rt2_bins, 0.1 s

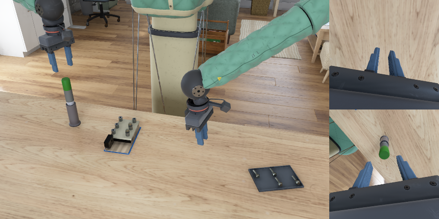R 557 -268 265, 0 0 -100, 94 -34 0, 56. L 648 270 99, -4 16 -99, 96 -27 -8, 21. Base. Camera 1413 334 721, -81 -21 -55, -24 97 0

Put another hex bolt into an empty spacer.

0 128 128 128 128 128 128 126 131 141 128 120 130 117 205 128 128 128
